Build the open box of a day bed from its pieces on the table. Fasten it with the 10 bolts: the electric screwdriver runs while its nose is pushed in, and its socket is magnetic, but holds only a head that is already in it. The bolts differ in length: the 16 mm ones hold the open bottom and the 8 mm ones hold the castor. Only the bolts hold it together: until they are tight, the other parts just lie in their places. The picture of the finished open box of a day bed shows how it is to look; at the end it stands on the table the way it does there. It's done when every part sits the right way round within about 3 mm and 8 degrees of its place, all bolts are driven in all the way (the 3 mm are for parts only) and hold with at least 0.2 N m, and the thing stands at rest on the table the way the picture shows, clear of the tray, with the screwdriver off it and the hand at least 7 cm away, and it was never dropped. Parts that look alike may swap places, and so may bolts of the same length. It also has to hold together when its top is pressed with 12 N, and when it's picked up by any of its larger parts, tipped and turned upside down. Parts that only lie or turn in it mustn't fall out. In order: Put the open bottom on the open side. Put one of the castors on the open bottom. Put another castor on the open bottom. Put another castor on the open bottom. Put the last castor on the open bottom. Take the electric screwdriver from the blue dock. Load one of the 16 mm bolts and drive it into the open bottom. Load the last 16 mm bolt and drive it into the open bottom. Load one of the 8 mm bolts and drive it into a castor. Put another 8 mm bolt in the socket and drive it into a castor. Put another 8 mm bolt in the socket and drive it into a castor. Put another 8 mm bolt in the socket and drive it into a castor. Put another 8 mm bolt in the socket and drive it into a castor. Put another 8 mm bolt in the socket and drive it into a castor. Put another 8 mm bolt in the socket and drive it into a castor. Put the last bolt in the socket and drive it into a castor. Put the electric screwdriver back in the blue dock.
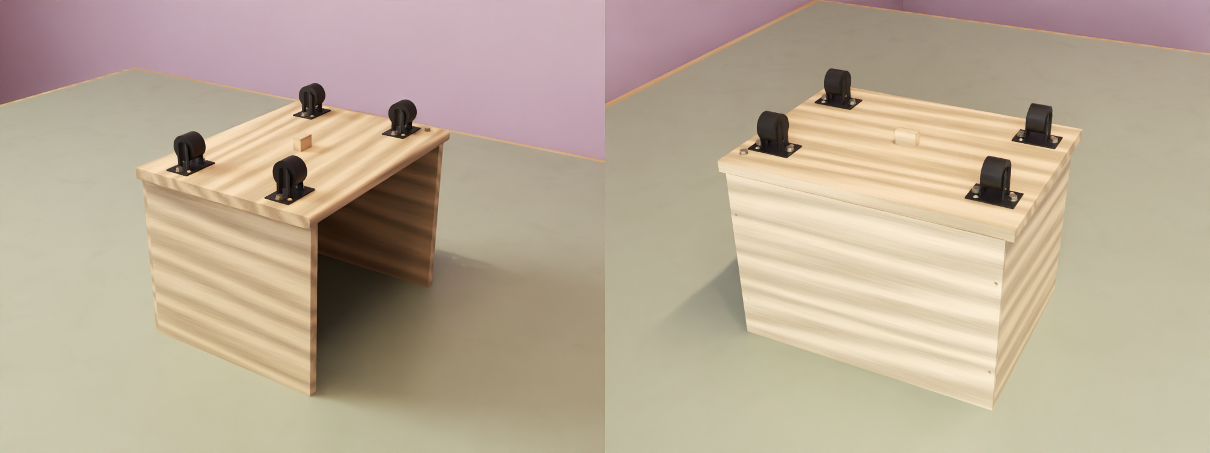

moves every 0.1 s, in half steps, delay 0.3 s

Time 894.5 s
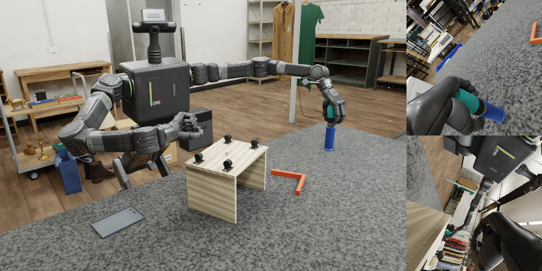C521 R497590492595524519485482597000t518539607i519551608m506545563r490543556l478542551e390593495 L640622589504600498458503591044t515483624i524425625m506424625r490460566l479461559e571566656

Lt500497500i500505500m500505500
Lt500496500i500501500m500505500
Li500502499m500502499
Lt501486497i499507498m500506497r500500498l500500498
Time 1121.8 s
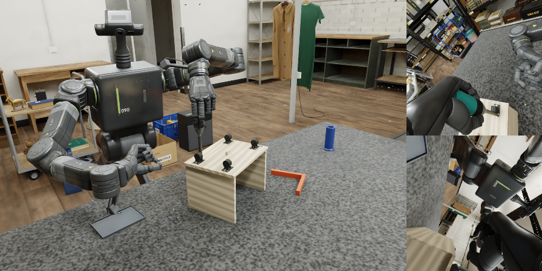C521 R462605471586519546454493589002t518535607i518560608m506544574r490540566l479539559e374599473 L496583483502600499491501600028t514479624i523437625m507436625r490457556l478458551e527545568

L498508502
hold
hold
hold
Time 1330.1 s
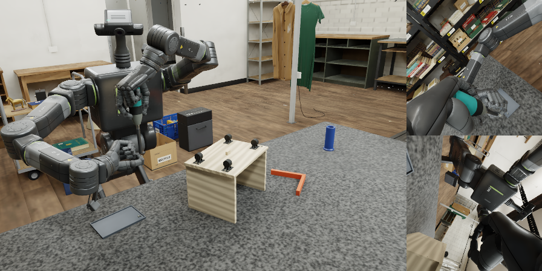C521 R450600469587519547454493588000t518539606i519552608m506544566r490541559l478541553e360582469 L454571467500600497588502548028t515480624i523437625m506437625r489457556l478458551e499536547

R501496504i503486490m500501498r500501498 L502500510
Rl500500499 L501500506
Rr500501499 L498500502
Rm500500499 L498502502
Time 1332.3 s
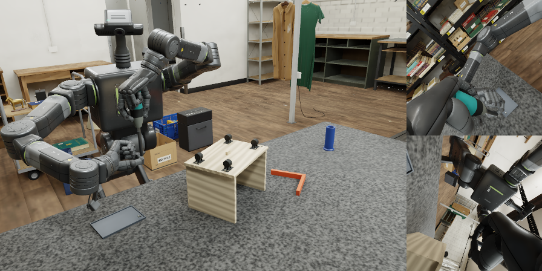C521 R450600469587519547454493588000t517540607i519551608m507545563r490543556l478542551e360582469 L454574469500600497586502550028t515480624i523437625m506437625r489457556l478458551e502537548

L500496502500466500500
L500496502498466500500e498470517
L500496502498466500500
L500496502500468500500
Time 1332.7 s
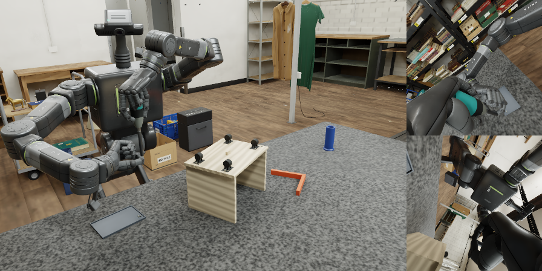C521 R450600469586519547454493588000t517539607i519551608m507545563r490543556l478542551e360582469 L454574470501600497574501568028t515480624i523437625m506437625r489457556l478458551e504534551

L500496502500470500500
L500496502500488500500
Rt502513492i502490492 L501496504498508500500
L501494504498514500500
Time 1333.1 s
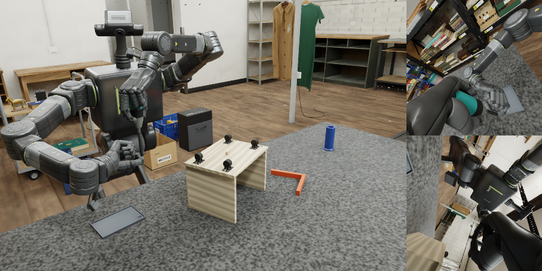C521 R450600469587519547454493588000t517539607i519550607m507545563r490543556l478542551e360582469 L454574471501600497557501582028t515480624i523437625m506437625r489457556l478458551e503528554

Rm500500501
hold
hold
hold
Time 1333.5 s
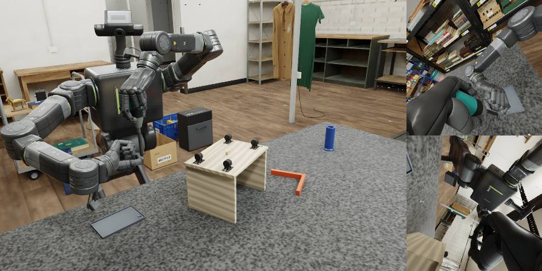C521 R450600469587519547454493588000t518541606i520550607m507545563r490543556l478542551e360582469 L454574471501600497556502583028t515480624i523437625m506437625r489457556l478458551e503528554

hold
hold
hold
hold
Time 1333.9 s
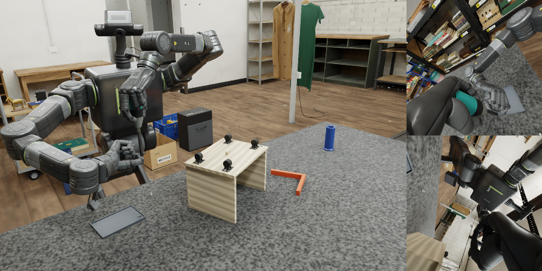C521 R450600469587519547454493588000t518541606i520550607m507545564r490543556l478542551e360582469 L453574471501600497556502583028t515480624i523437625m506437625r489457556l478458551e503528554

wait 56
L503478505
L508454506e491482504
R498508500t501510494i501492494m500499502r500499502l501500501 L533440519
R494520499t500505498i500497498m500499505r500498505l501499504 L562442537500502500500
R490538502496504509500t500495500i499507500m500500506r500498508l501498507 L592454551502502500500e554496549
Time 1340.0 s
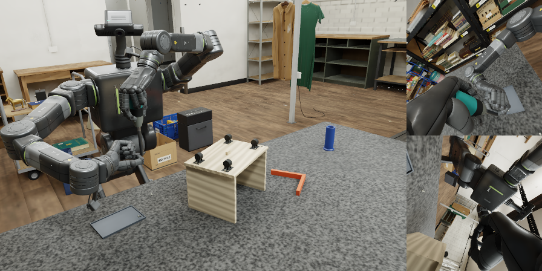C521 R450600469587519547454493588000t518541606i520550607m507545564r490543556l478542551e360582469 L454572472501600497556502583028t515480624i523437625m506437625r489457556l478458551e503528554

R490548509492508518500t500499500i499504500m500500506r500499504l500499504 L603458555
R493552522483514535500t500494501i499508501m500500503r500500502 L607460556
R496550536478518546500m500500502r500500502l500500502 L603462557500502500500e554506557
R502544547474522559500t500496500m500500502r500499503l500499503 L594470553
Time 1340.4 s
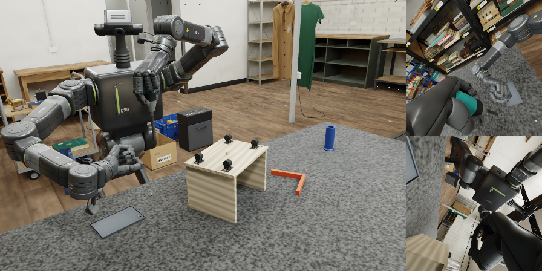C521 R449605469587522545456492589000t517540606i519553607m507544569r490541563l479540557e360583469 L466562478501600497557502582028t515480624i523437625m506437625r489457556l478458551e509525560

R506544554474524565500r500500502 L580474543
R508542556476524567500m500500502r500500501 L551484527502502500500
R510542555478524566500 Lm500510496
R512542553482526568500m500499501e545448490
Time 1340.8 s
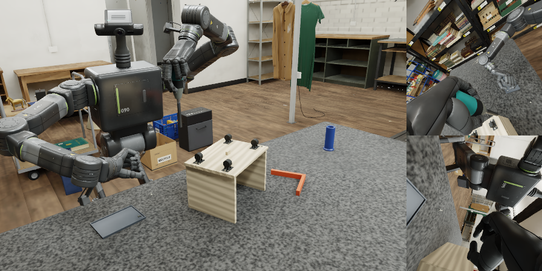C521 R449616475579554530469493595001t517535606i518559608m507544572r490540565l478539559e353579470 L485557488501600497558502582028t515480624i523437625m506437625r489457556l478458551e520526572

R514542552485526569500 L498496502
R515544550487526571500
R515546550491524570500
R514544542494522563500
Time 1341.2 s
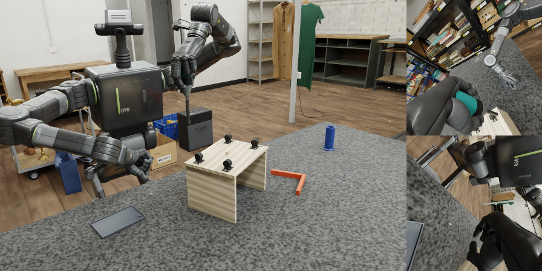C521 R451627484550586509488497599002t517535606i518559608m507544574r490541566l478539560e356570469 L490555489501600498558501581028t515480624i523437625m506437625r489457556l478458551e522527575

R510544537495520552500
R506540527498514537500
R502536518499508521500
R500524508
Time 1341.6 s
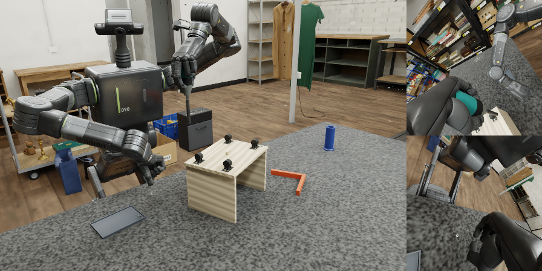C521 R452637492509600499503500600001t518535606i518559608m507543574r490541566l478539560e373563467 L490556490501600498558501581028t515480624i523437625m506437625r489457556l478458551e522527575

R499516504
R500506500
hold
hold
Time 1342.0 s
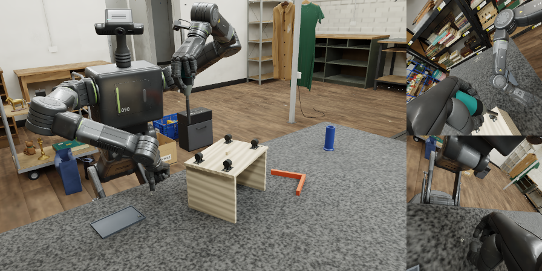C521 R452644495496600498509502600001t518535606i518559608m507543574r490541566l478539560e382564468 L490555490501600498558501581028t515480624i523437625m506437625r489457556l478458551e522527575

R498498502
hold
hold
hold
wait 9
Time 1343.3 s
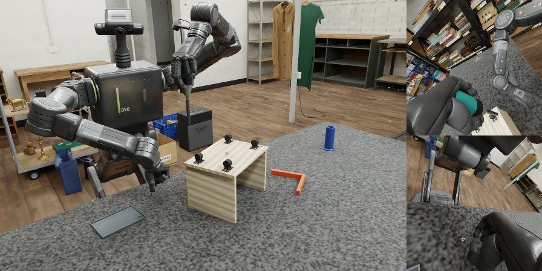C521 R452645495496600498508502600001t518535606i518559608m507543574r490541566l478539560e382565468 L490555490501600498558501581028t515480624i523437625m506437625r489457556l478458551e522527575

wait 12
Lt501475493
hold
hold
hold
hold
hold
hold
hold
hold
R498498502
R493506504
R485514505
R481520506
R483518508
R489518505
R495518503
R498516500
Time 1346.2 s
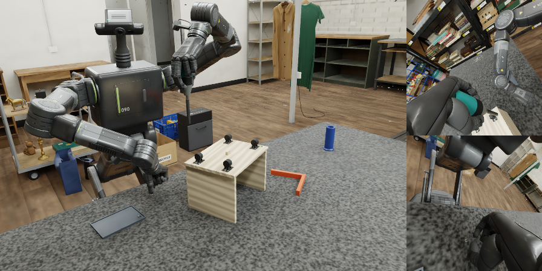C521 R450647495496600498508502600001t518535606i518559608m507543574r490541566l478539560e381566468 L490555490501600498558501581028t515480624i523437625m506437625r489457556l478458551e522527575

R500512502
R500506500 Lm500511495
R498502502
hold
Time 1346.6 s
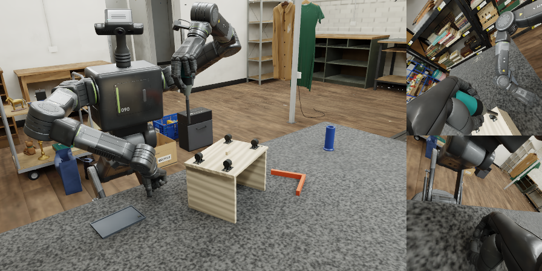C521 R449651496496600498508502600001t518535606i518559608m507543574r490541566l478539560e381568468 L490555490501600498558501581028t515480624i523437625m506437625r489457556l478458551e522527575

R498498502
hold
Rt500502500i500498500
Rt500505500i500495500
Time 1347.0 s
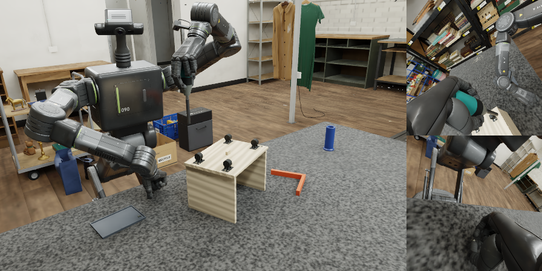C521 R449652496496600498508502600001t518535606i518559608m507543574r490541566l478539560e381569468 L490555490501600498558501581028t515480624i523437625m507437625r489457556l478458551e522527575

Rt500504500 Lt502474493
Rt500503500i501495500
Rt500497500i500499500
Rt500500498i500497498m500500499r500500499l501500499
Rm500500497r500500497l501500497
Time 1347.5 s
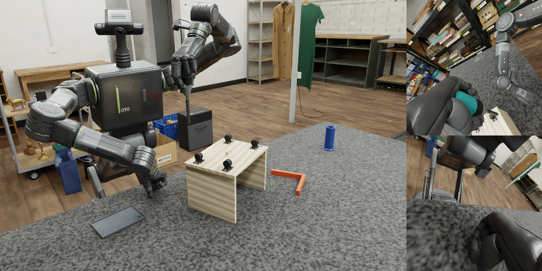C521 R449652496496600498508502600000t518538606i519555608m507543574r490541566l478539560e381569468 L490555490501600498558501581028t515480624i523437625m507437625r489457556l478458551e522527575

Rt501503499i501496498
Rm500500497r500500497l500500497
Rm500500497r500500497l500500498
Rt500503499m500500497l500501498
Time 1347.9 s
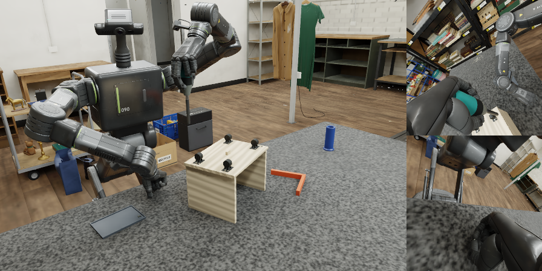C521 R449652496496600498508502600000t517537605i519553607m507543572r490541564l479539558e381569468 L490555490501600498558501581028t515480624i523437625m507437625r489457556l478458551e522527575

Rm500500497r500501498l500501498
Rm500501498r500501498
Rl500501499
hold
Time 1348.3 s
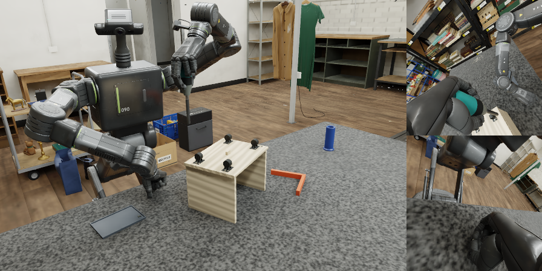C521 R449652496496600498508502600000t518537606i519553608m507543568r490541561l479540555e381569468 L490555490501600498558501581028t515480624i523437625m507437625r489457556l478458551e522527575

R498494502499502496500
R498490502498502492500
R498488502498500482500 Li499510497
R498492500497500470500
R496496501496500464500
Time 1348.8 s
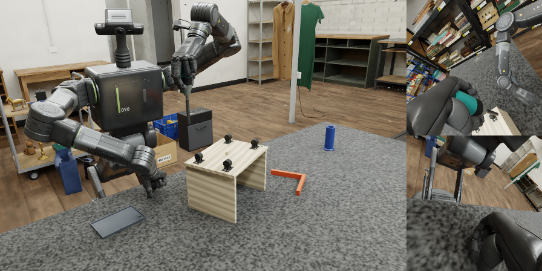C521 R449652496498600498509502600000t518537606i519553608m507544567r490541559l479541554e380569468 L490555490501600498558501581028t515480624i523437625m507437625r489457556l478458551e522527575

R496498501496500462500i500498499
R496498501496500462500
R494500501497500462500i500497499
R494500501497500462500
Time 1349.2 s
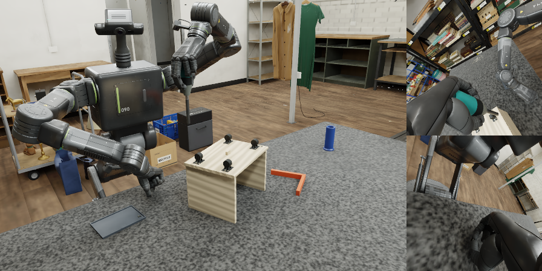C521 R449650496516599496510503600000t518537606i519553608m507544567r490541559l479541554e372569467 L490555490501600498558501581028t515480624i524437625m507437625r489457556l478458551e522527575

R495502503497500462500
R497500503497500462500t501503498
R497500503497500462500
R498502500496500464500
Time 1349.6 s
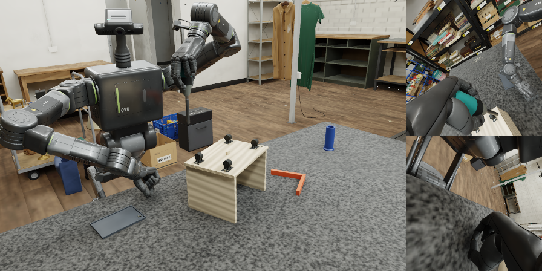C521 R449650495540591494510502599000t518537606i519553608m507544567r490541559l479541554e359574468 L490555490501600498558501581028t515480624i524437625m507437625r489457556l478458551e522527575

R497504503495500470500
R498502502498500480500t500503499
R498502502
hold
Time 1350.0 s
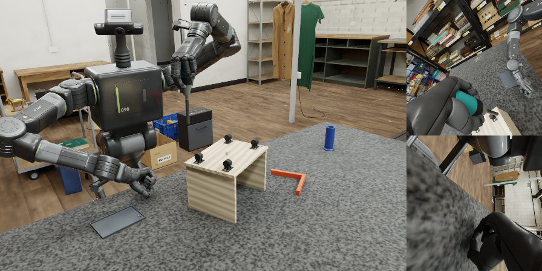C521 R449650495561579492511502599000t518538606i519553608m507544567r490541559l479541554e348581471 L490555490501600498558501581028t515480624i524437625m507437625r489457556l478458551e522527575

hold
hold
hold
hold
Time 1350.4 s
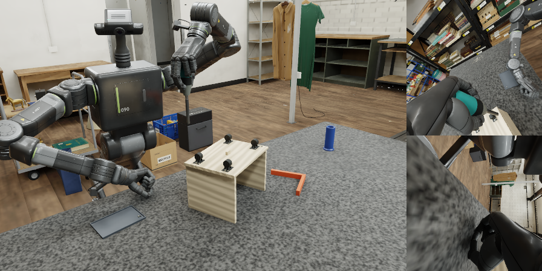C521 R449650495566574491511502599000t518537606i519553608m507544567r490541559l479541554e345583473 L490555490501600498558501581028t515480624i524437625m507437625r489457556l478458551e522527575

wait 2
Li498511497
hold
Rt500501499i500499499
Rt500499500i500501500
hold
Rt500498500i500502500
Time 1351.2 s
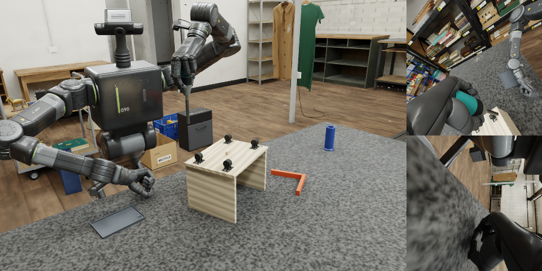C521 R449650495566574491511502599000t517537606i519553608m507544567r490541559l479541554e345583473 L490555490501600498558501581028t515480624i524437625m507437625r489457556l478458551e522527575

Rt500497500i499503500
Rt500497500i499504500
R500498502t500499500
Rt500501500
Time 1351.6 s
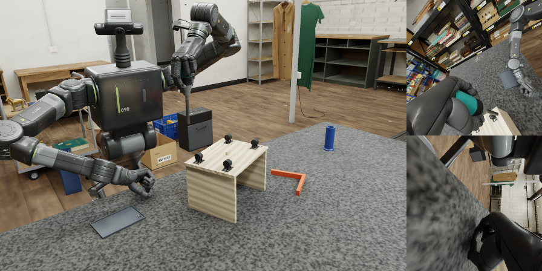C521 R449650495566575492511502599000t517536606i519554608m507544567r490541559l479541554e345584473 L490555490501600498558501581028t515480624i524437625m507437625r489457556l478458551e522527575

hold
hold
Ri500501501
hold
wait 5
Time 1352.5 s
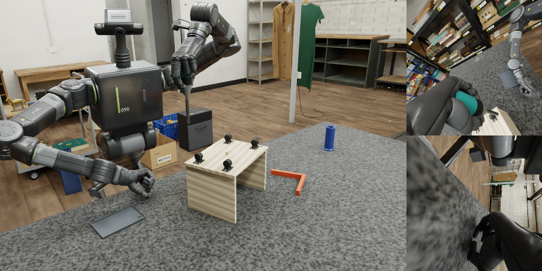C521 R449650495566575492511502599001t517535606i519558608m507544567r490541559l479541554e345584473 L490555490501600498558501581028t515480624i524437625m507437625r489457556l478458551e522527575

Ri499500500
R500498502498500502500
R500496502499500506500 Lm499510496
R503492503501500514500
R503486503503500522500i500501500m500500501r500500501l500500501e535466484
R505482503503500530500m500499503r500499503l500500502
R504480501502500534500m500499505r500499505
R505482503502500536500m499500505r500499505 Li498511496
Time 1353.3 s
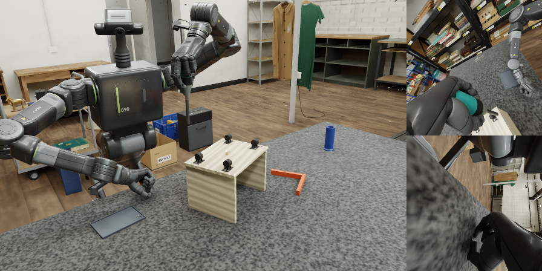C521 R449650495563577492511502599001t517535606i518558608m507544567r490541559l479541554e346582472 L490555490501600498558501581028t515480624i524437625m506437625r489457556l478458551e522527575

R505482503502500536500m499500504r500500502l500500502
R505484503504500538500r500500502
R506486501504500538500
R507492503504500536500l501498503
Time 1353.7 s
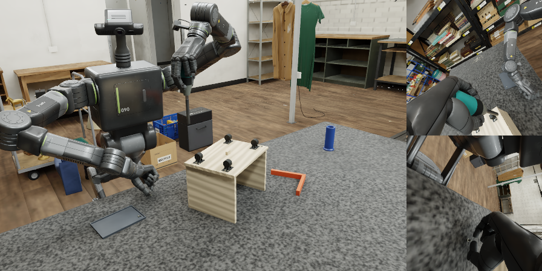C521 R449648495545589493510502599001t517535606i518559608m507543571r490540564l478541556e355574469 L490555490501600498558501581028t515480624i524437625m506437625r489457556l478458551e522527575

R509494502502500536500
R509498502502500536500
R508498500502500534500
R506500501502500526500
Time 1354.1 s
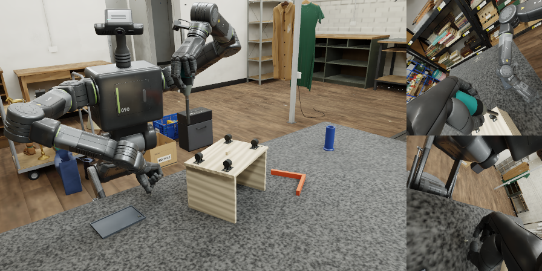C521 R450646495522597496510502600001t517535606i518559608m506543573r490540566l479540558e367568467 L490555490501600498558501581028t515480624i524437625m506437625r489457556l478458551e522527575

R504498501502500518500
R502498502500500510500
R500498502
hold
